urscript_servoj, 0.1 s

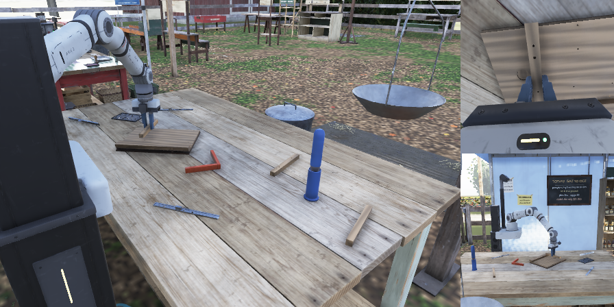R joints 45 70 61 -1 49 -1, 546 -492 62, -1 0 -100, -69 -72 1, 18. Torso joints 585. Base. Camera -754 9 578, 73 -53 -44, -59 -81 0
servoj([0.7886, 1.2151, 1.0674, -0.0105, 0.8634, -0.0184])
rq_move(214)
set_torso([0.585])
set_base([0.000, 0.000, 0.0000])

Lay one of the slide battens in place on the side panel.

servoj([0.7864, 1.2242, 1.0615, -0.0106, 0.8552, -0.0226])
rq_move(255)
